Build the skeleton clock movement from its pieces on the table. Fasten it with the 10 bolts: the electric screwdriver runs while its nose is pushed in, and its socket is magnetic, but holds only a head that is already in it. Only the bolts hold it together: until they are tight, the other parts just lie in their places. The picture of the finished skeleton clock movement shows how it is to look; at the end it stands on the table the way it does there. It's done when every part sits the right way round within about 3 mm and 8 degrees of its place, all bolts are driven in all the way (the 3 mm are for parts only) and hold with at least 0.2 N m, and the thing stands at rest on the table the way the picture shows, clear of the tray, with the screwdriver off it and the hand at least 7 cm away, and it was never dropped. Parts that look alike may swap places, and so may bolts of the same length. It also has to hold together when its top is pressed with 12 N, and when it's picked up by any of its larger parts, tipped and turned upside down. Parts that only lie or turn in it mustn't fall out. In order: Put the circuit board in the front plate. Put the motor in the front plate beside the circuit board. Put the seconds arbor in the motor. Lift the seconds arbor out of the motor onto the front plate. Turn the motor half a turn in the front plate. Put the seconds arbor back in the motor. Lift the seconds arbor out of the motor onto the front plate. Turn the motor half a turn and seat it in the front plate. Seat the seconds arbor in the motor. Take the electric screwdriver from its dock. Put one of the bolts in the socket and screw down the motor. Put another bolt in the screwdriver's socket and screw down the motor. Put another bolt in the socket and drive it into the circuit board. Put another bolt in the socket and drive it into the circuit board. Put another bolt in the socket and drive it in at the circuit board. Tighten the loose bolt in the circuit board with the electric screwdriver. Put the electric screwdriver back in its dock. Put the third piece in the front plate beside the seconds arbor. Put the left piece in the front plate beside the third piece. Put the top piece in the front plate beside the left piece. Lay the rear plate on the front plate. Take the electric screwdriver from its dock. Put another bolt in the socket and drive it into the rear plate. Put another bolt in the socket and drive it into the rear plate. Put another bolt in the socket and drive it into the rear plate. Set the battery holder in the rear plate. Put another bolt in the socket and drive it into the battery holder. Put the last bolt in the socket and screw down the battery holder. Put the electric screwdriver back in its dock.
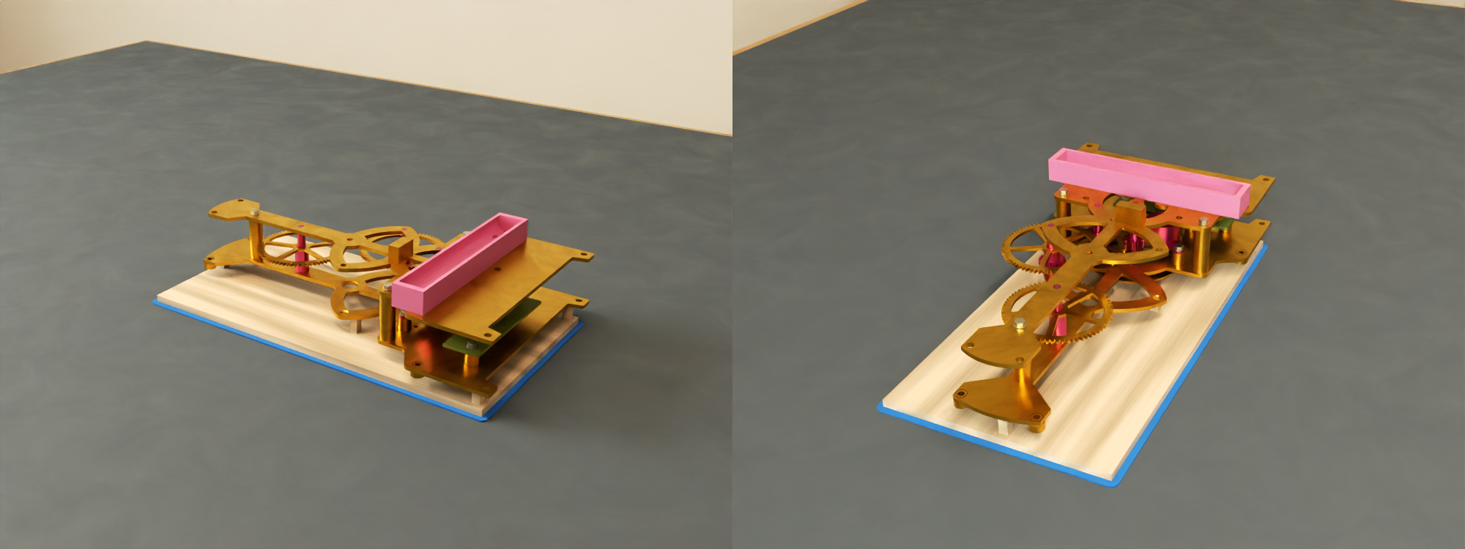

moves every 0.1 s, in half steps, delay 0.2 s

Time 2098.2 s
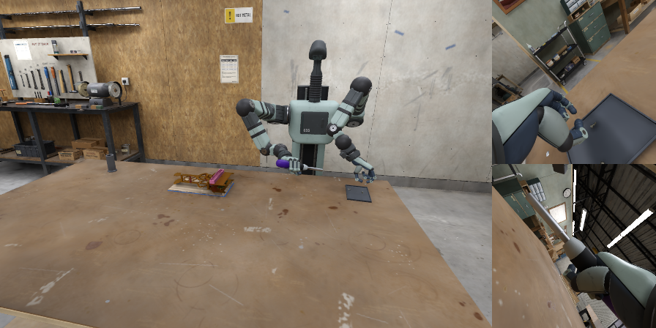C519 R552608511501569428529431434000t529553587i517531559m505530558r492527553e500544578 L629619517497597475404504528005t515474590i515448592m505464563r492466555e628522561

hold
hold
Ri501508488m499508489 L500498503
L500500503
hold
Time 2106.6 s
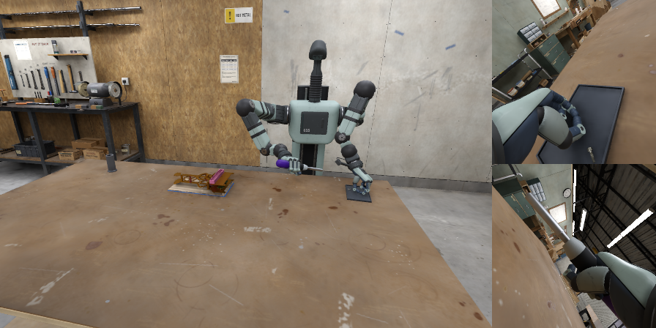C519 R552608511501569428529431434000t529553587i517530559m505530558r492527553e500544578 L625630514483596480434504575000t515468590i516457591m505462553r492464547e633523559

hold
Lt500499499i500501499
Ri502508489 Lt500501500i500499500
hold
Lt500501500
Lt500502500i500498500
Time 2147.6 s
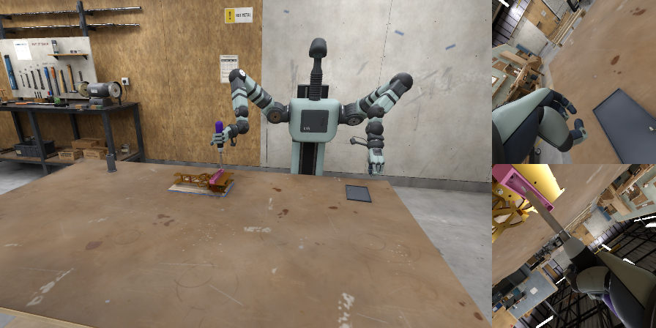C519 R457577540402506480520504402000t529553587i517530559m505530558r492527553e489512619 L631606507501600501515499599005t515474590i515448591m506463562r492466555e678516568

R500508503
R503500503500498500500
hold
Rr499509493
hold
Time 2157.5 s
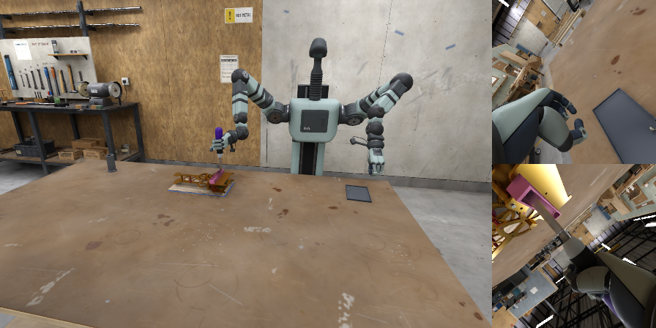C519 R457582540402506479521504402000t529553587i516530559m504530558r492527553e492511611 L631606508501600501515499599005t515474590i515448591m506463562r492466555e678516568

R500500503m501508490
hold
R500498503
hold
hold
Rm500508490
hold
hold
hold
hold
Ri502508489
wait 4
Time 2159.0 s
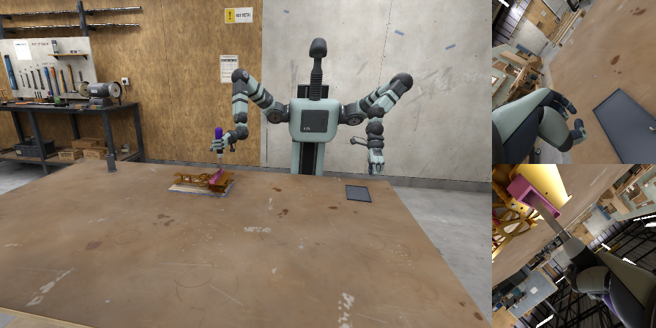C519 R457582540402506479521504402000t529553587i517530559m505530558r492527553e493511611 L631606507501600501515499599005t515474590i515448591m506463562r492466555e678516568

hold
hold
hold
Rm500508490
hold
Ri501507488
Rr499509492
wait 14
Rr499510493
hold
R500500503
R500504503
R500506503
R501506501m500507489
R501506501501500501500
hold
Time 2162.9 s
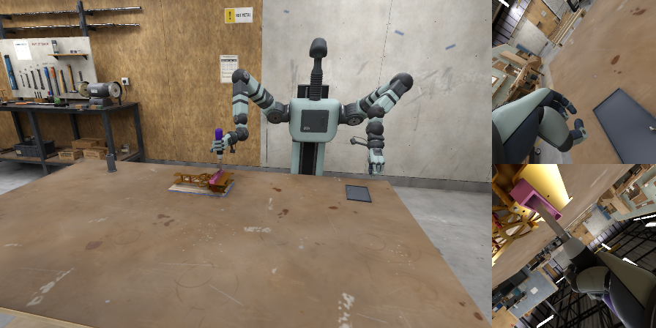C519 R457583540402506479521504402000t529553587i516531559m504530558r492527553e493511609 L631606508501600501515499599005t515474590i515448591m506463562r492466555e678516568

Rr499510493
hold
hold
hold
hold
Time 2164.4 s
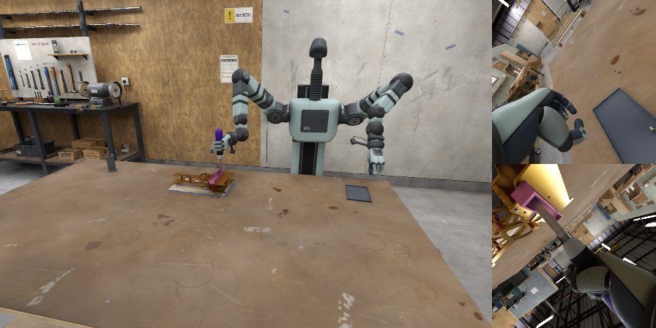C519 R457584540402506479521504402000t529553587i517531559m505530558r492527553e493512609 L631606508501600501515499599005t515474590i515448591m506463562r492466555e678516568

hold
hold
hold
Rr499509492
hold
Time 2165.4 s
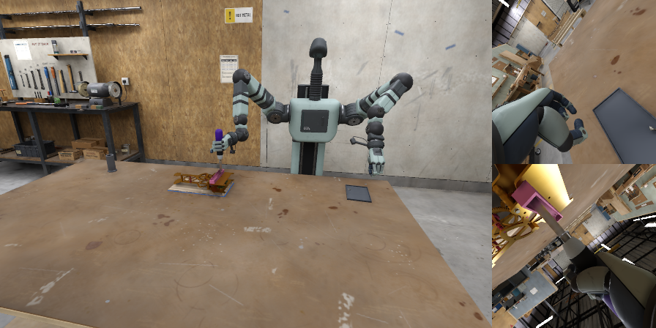C519 R457584540402506479521504402000t529553587i517530559m505530558r492527553e494511607 L631606508501600501515499599005t515474590i515448591m506463562r492466555e678516568

R500508503
hold
hold
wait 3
Re633490362
Re633490362
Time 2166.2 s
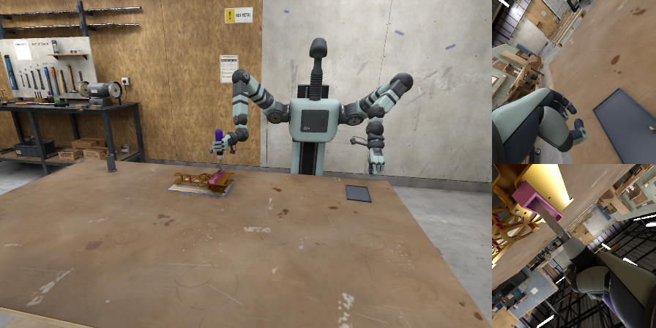C519 R457584540402507479521504402000t529553587i517530559m505530558r492527553e493512608 L631606508501600501515499599005t515474590i515448591m506463562r492466555e678516568

Re633490362
Re633490362
hold
hold
hold
hold
hold
hold
hold
Rr500510493
hold
hold
hold
hold
hold
Ri502507488
hold
hold
Rm501508489
hold
Rr499509492
hold
hold
Ri501507488
hold
hold
hold
hold
hold
hold
hold
hold
hold
hold
hold
hold
Rm500508490
hold
hold
hold
hold
Rr500510493
hold
hold
hold
hold
hold
hold
hold
hold
hold
hold
hold
Rr499509492
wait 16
Rr500510493
hold
hold
hold
hold
hold
hold
hold
hold
hold
Rm501507489
hold
Rr499509492
hold
hold
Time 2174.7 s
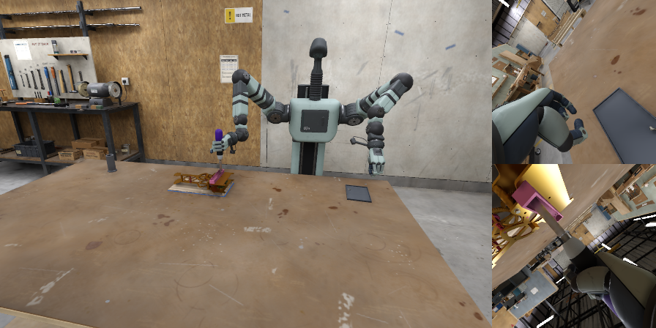C519 R457584540402507479521504402000t529553587i517530559m505530558r492527553e493512608 L631606508501600501515499599005t515474590i515448591m506463562r492466555e678516568

hold
hold
hold
Rm500508490
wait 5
Rr500510493
R500506503
R501490504 L497502503501504501500
R503470503 L494504506500506503500
R504442504 L493508510500510506500
R507416504499500499500e490482571 L493510516502514507500
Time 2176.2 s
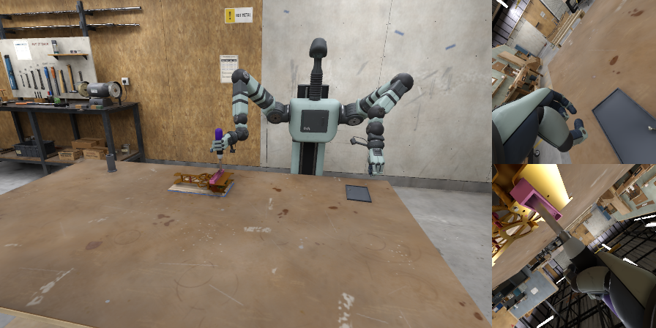C519 R457580540402506479521505402000t529553587i517530559m505530558r493527553e492511612 L630607508499600501518499598005t515474590i515448591m506463562r492466555e679516568

R537434496494494486500r499509493e505480544 L493510519502516507500
R569470483491488472500e514484508 L493512516500518508500
R586506471491484463500 L492516511502518510500
R588526469492484459500 L490516513503518508500
R587536476491484458500 L490514516503518508500
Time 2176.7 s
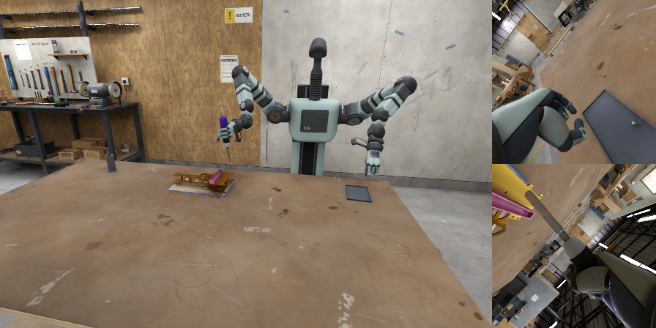C519 R472572535408524470529493405000t529553587i517530559m505530558r492527553e493507621 L627610512492600503534499594005t515474590i515448591m506463562r492466555e685520569

R587536481489484459500e477530483 L489512517502518510500
R584538481489482459500r499509492 L489512517500516508500
R583540480489482459500 L489512517502518507500
R584538479489482459500 L489510514503518508500
R589536480489482459500e475544471 L490510513503518508500
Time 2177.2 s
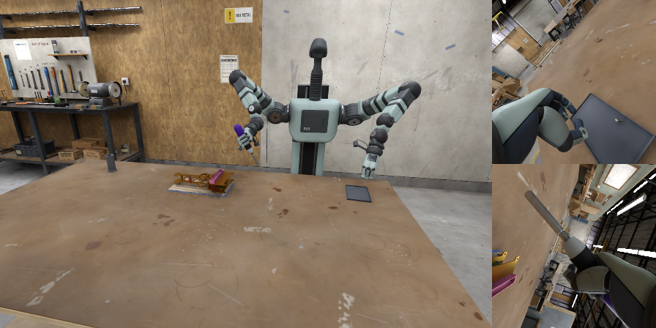C519 R495584528428552453537471412000t529553587i517530559m505530558r492527553e488514616 L624614516486599507549501587005t515474590i515448591m506463562r492466555e690526569

R589536480489482459500 L489512517502518507500
R587534478491482461500 L488512519500518508500
R584536473489482459500 L488514519502518510500
R584538470489482459500e502568435 L492516514503516508500
R581542470489482459500 L493520510502514507500
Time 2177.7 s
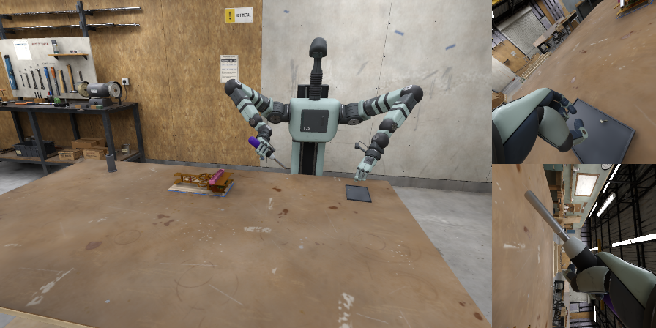C519 R520595521460568438535449421000t529553587i517530559m505530558r492527553e484526605 L621617520480597512563503578005t515474590i515448591m506463562r492466555e693530569

R579540473488482461500 L493524507500510506500
R569536477489484465500 L496522504
R556528485492488473500 L499518501
R541518492494492480500 L500512503
R528512497494494486500 L500508503
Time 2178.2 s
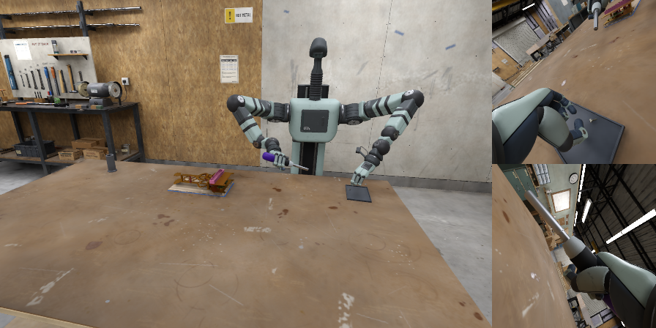C519 R537605514488570430527434430000t529553587i517530559m505530558r492527553e488543587 L619623521478597514567505574005t515474590i515448591m506463562r492466555e693535566

R517506500497496492500
hold
hold
hold
hold
hold
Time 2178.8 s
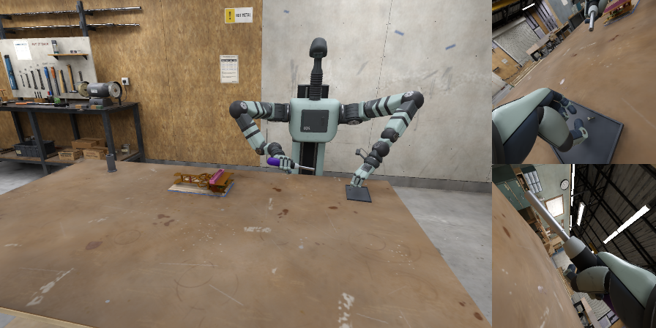C519 R542606513495569428525431432000t529553587i517530559m505530558r492527553e490548584 L619624521478597514567505574005t515474590i515448591m506463562r492466555e692535566

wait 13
L499500504500502500500
L496504507
L492510511500504500500
L488514516500508500500
L489516514500508500500
L493516510
L499512504
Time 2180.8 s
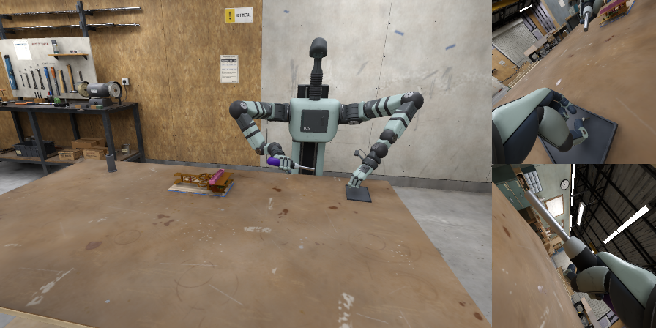C519 R542606513495569428525431432000t529553587i517530559m505530558r492527553e490548584 L617627523479597515570504571005t515474590i515448591m506463562r492466555e691537564

Rm500508490r500510493 L500506503
hold
hold
hold
Rr499509493 L501500501
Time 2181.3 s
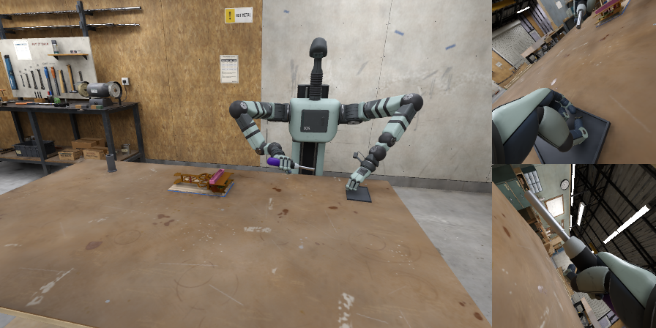C519 R542606513495569428525431432000t529553587i517530559m505530558r493527553e490548584 L617629524479597515571504570005t515474590i515448591m506463562r492466555e690538563

L501502501
L500504503
L500504503
L500504503
hold
L501502501
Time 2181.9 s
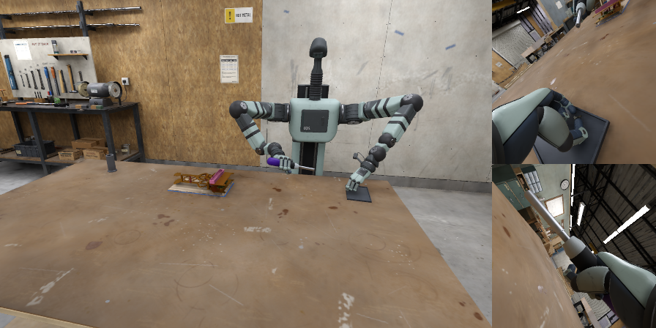C519 R542606513495569428525431432000t529553587i517530559m505530558r492527553e490548584 L617630524479597515571505570005t515473590i515448591m506463562r492466555e690538563

Lt499500501
Rr499509492
hold
Lt499500501
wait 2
Li500501500
Lt499496500i500504500
L500500503i500504500
Li500505500
Lt500497500i501505500
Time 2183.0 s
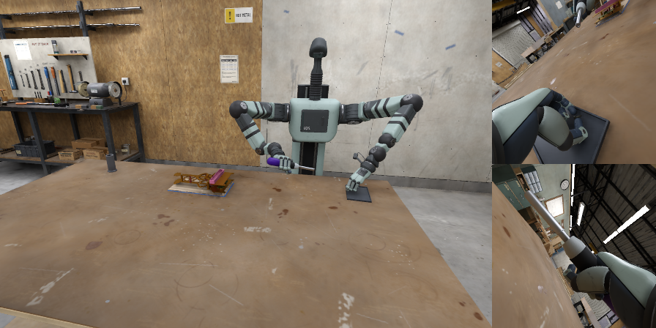C519 R542606513495569428525431432000t529553587i517530559m505530558r492527553e490548584 L617630524479597515571504570001t515471590i515451591m506463562r492466555e690538563

Li501505500
Lt500502500i500501500
Lt500499500i500502499r500500499
L500498500t501496498i501504497m500500497r500500497
hold
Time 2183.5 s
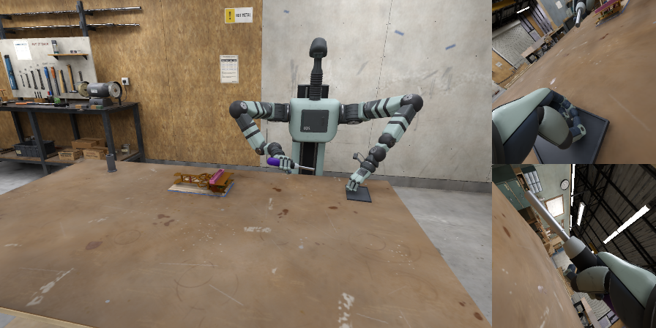C519 R542606513495569428525431432000t529553587i517530559m505530558r492527553e490548584 L617630524479597515571504570000t515469590i516456591m506463562r492466555e690538563

hold
Rr500509493 Lm500500497r500500498e467472488
Lr500500498
L500492503m500500497r500500498
L503484503500500500500m500500497r500500498
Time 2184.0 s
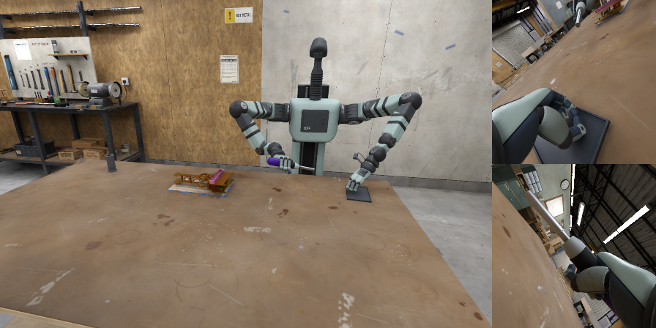C519 R541606513495569428525431432000t529553587i517530559m505530558r492527553e490548584 L617630524479597515571504570000t515468589i517457591m506463557r492466551e686534562

L504478501500504500500r500500498
L501484501500510500500m500500498r500500498
L501492501500514500500m500499498r500499498
L501496501500518500500
L501498501500520500500
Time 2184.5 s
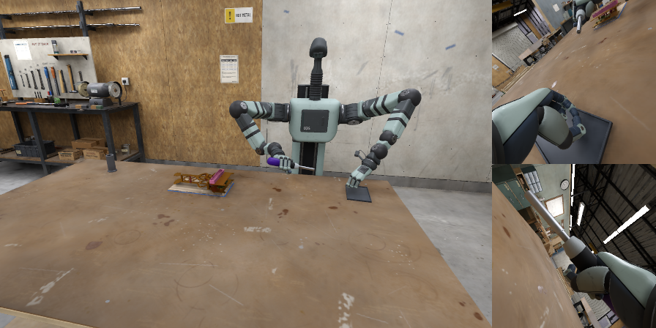C519 R541606513495569428525431432000t529553587i517530559m505530558r493527553e490548584 L617626524480597517576504565000t515468589i517457591m506462553r492466548e687532563

L501498501500522500500r500499499
Ri501508489 L501498501500524500500
L501500501500526500500
L501500501500526500500r499499500
L503500500500526500500i500503499
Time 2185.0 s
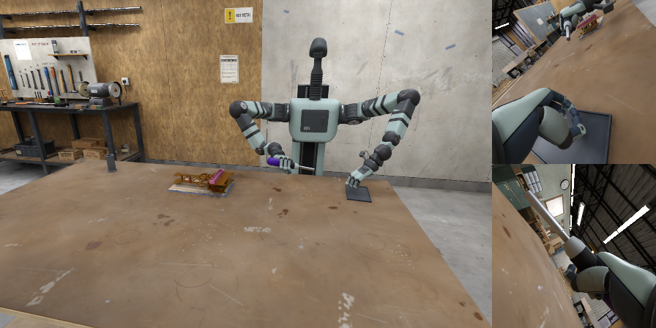C519 R542606513495569428525431432000t529553587i516531559m505530558r493527553e490548584 L618626524484597521588504548000t515468589i517457591m506462553r492465547e684533561

L501498501500526500500
L503498503500524500500
L504498501500524500500t500496498i500504498
L503498500500526500500
L501500501500526500500
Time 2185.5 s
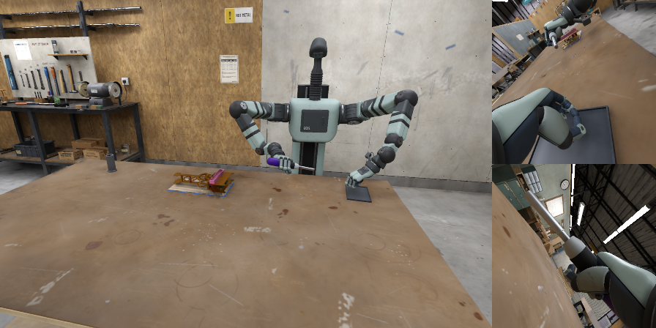C519 R542606513495569428525431432000t529553587i516531559m505530558r493527553e490548584 L619626523490597524597504524000t515468590i516457591m506462553r491464547e680533559

L501500501500524500500
Rr499509492 L501498501500524500500
Ri501507488 L503496503500526500500
L503498503500526500500
L501498501500526500500
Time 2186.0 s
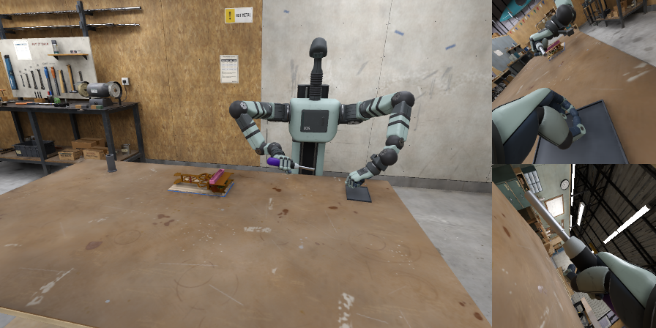C519 R541606513495569428525431432000t529553587i516531559m505530558r492527553e490548584 L619626524495597526600504502000t515468590i516457591m506462553r491464547e675535556

Rm501508489r499509493 L501500501500524500500
L501500501500524500500
L503500500500524500500
L503498500499526501500
L503498503500526500500
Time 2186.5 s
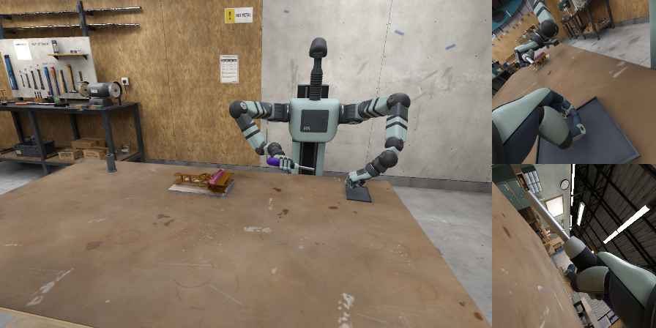C519 R541606513495569428525431432000t529553587i516530559m505530558r492527553e490548584 L620626523502597526597504477000t515468590i516457591m506462553r491464547e669536553

L503498503500526500500
L501498501500524500500
Rm500508489 L501500501500524500500
Ri502507488 L503500503499526499500
L503496503499526499500
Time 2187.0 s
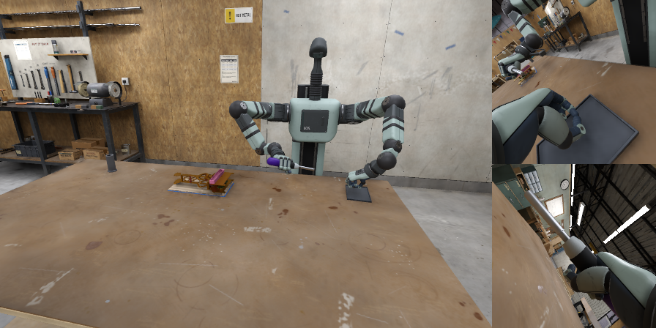C519 R541606513495569428525431432000t529553587i516530559m505530558r492527553e490548584 L621627523508597525589504454000t515468590i516457591m506462553r491464547e662538550

L503496503500524500500
L503498503500524500500
L503500503500526500500
Rr500509493 L501500501500526500500
L503500503500526500500
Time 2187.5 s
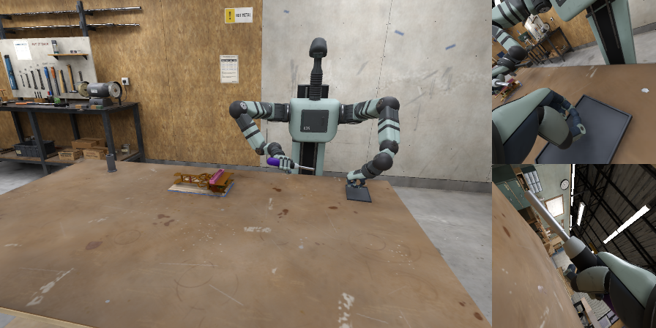C519 R541606513495569428525431432000t529553587i517530559m505530558r492527553e490548584 L621626523514597522577504436000t515468590i516457591m506462553r491464547e655540549

L503498503500524500500
Rm500508490 L503498503500524500500
L503500503500522500500
L501500504500518500500
L503498503500512500500
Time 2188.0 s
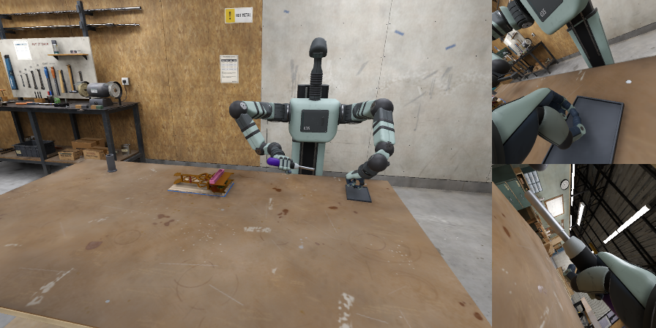C519 R541606513495569428525431432000t529553587i517530559m505530558r493527553e490548584 L622626523518597519560504420000t515468590i516457591m506462553r491464547e649542548

L503498503499510501500
Ri501508488 L503500503499510501500
L503502503
L500510503500504500500
L500514503
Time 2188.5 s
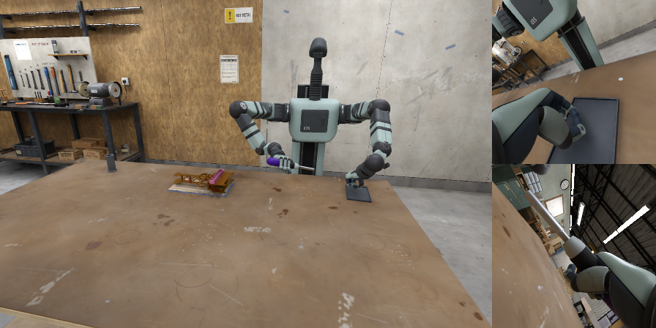C519 R541606513495569428525431432000t529553587i517530559m505530558r493527553e490548584 L622627523519597517552504415000t515468590i516457591m506462553r491464547e646542548

L501512501
L501508501
hold
hold
hold
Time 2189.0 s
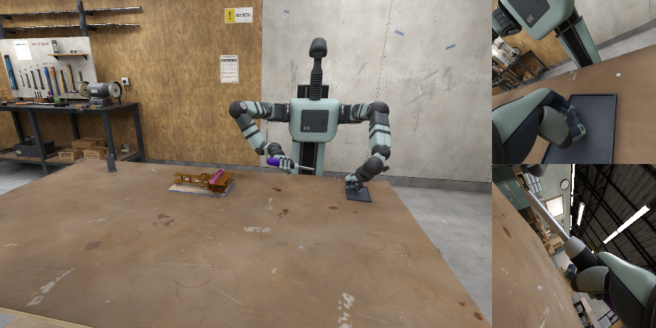C519 R541606513495569428525431432000t529553587i517530559m505530558r493527553e490548584 L622630523520597517552504414000t515468590i516457591m506462553r491464547e645545548

hold
Rr499509492 Lt500497499i500502499
Lt500499500i500501500
Lt500501500i500499500
hold
Lt500502500i500499500
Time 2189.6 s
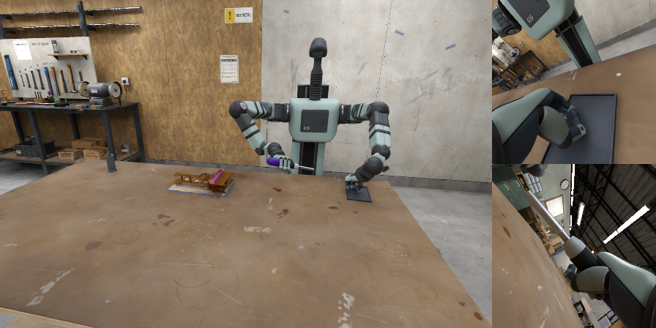C519 R541606513495569428525431432000t529553587i517530559m505530558r492527553e490548584 L622630523520597516552504414000t515468590i516457591m506462553r491464547e645545548

Lt500504500i499494500m500501503r500501502
Lt500506500i499492500m500501505r500501504
Rr499509493 Li499493500m500502506r500501504
Ri501508489 Lt500502501m500500505r501501505
Lt500500501m499500504
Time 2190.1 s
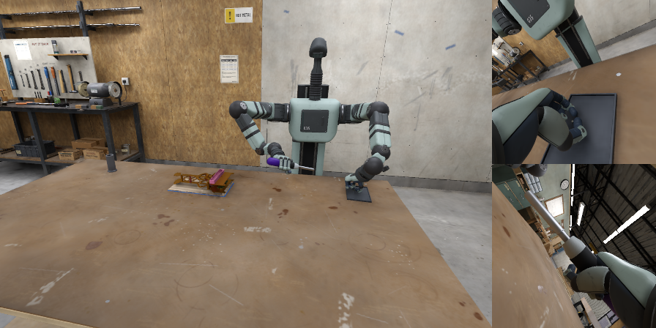C519 R541606513495569428525431432000t529553587i517530559m505530558r492527553e490548584 L622630523520597516552504414004t515473590i515450591m506463556r491465550e645545548

Lm499500503r500501503
Lm500500502r500501502
hold
Lr500500501
hold
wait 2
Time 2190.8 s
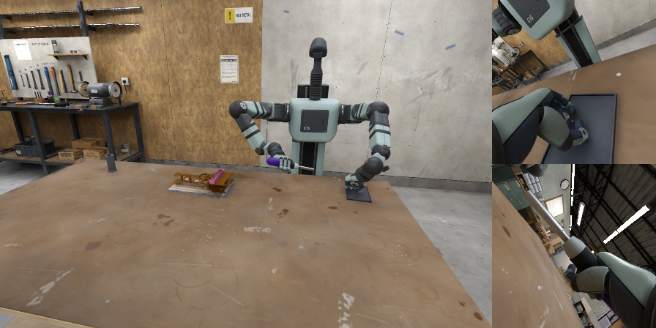C519 R541606513495569428525431432000t529553587i516531559m505530558r492527553e490548584 L622630523520597516552504414006t515474591i515448591m506464562r492466556e645545548

hold
L501494504500498500500
Rr500509493 L500480503500494500500
L500470503500484500500
L503478503500464500500
L504492504500446500500
L506498503500438500500
Ri502507488 L507496501499436501500
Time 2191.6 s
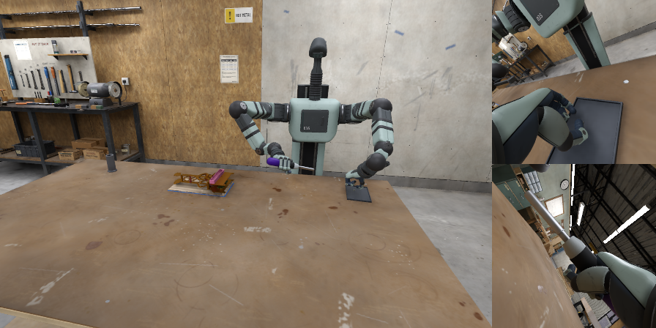C519 R541606513495569428525431432000t529553587i516531559m505530558r492527553e490548584 L622625523516597520568504426006t515474591i515448591m506464562r492466556e654540549

L506496503499432501500
L507496504500432500500e575488525
L506498503500432500500
L506498503500434500500
L506498503499434501500
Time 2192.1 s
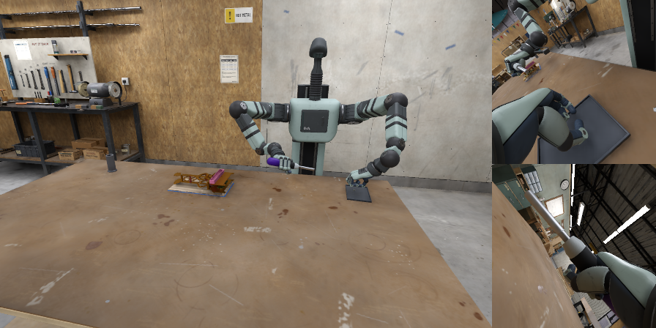C519 R541606513495569428525431432000t529553587i517530559m505530558r492527553e490548584 L623625523502597526598504479006t515474591i515448591m506464562r492466556e673535555

L504498504500434500500
L504498504500434500500
Rr499509492 L504498504500432500500
L504498504499432499500
Ri501507488 L504498504497432500500
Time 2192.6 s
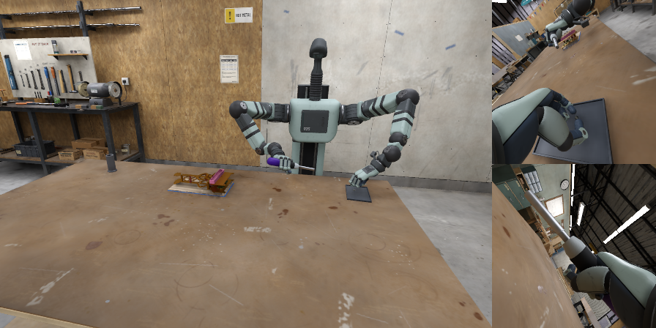C519 R542606513495569428525431432000t529553587i517530559m505530558r492527553e490548584 L624625524486597522591504541006t515474591i515448591m506464562r492466556e687532564

L504498504497434500500e526502519
L504498504500434500500
L504496504500434500500
L501496504499432499500
L501496504499434499500
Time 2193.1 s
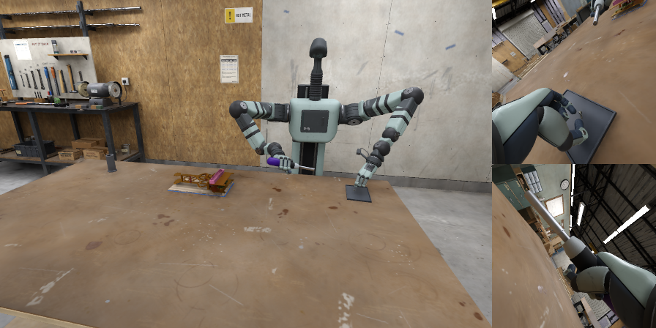C519 R542606513494569428525431432000t529553587i517530559m505530558r492527553e490548584 L625625524475596509549504587006t515474591i515448591m506464562r492466556e692530569

L501496504500434500500
L501498504500436500500e410472461
L499498504500440500500
L499498504500442500500
L500498506499442499500
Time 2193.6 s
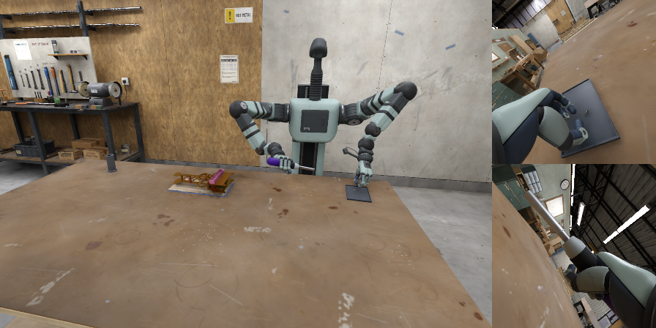C519 R541606513494569428525431432000t529553587i517530559m505530558r492527553e490548584 L625624524475597494491504599006t515474591i515448591m506464562r492466556e672523561

L500498506499444499500
L500498503499452499500
L503500503500462500500
L503500503500472500500e466508495
L503498503500482500500
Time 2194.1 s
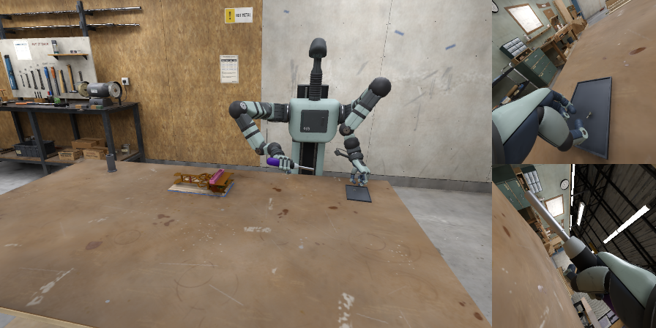C519 R541606513495569428525431432000t529553587i517530559m505530558r492527553e490548584 L625624525481596482446505584006t515474591i515448591m506464562r492466556e644520558

hold
Rr500509493
hold
hold
hold
hold
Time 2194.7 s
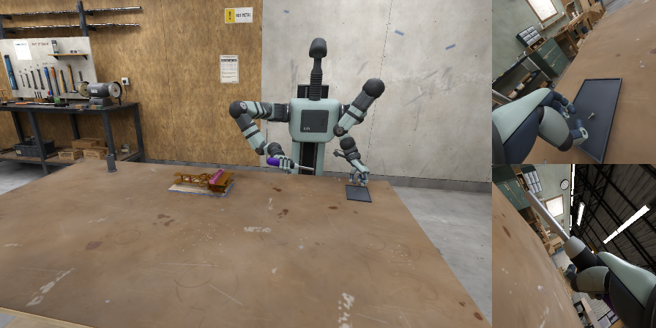C519 R541606513495569428525431432000t529553587i517530559m505530558r492527553e490548584 L625624525482596480437504578006t515474591i515448591m506464562r492466556e642521557

hold
Rr499509493
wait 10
Ri501508489 L497502500
L493504496
L489508492
L486512489
L487516490
L494518497
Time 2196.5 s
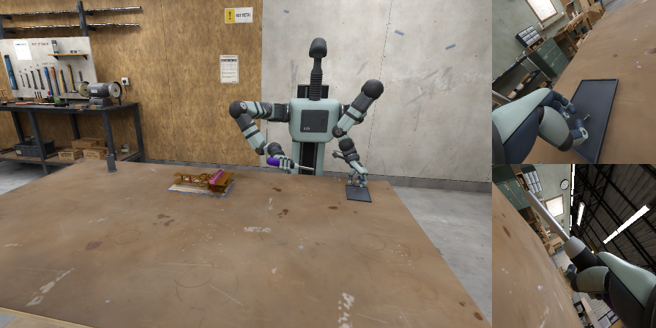C519 R541606513495569428525431432000t529553587i516531559m505530558r492527553e490548584 L622626522482596480437504578006t515474591i515448591m506464562r492466556e640523556

L500512500
L501504501
hold
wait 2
L501500501
Ri501507488 L501502501
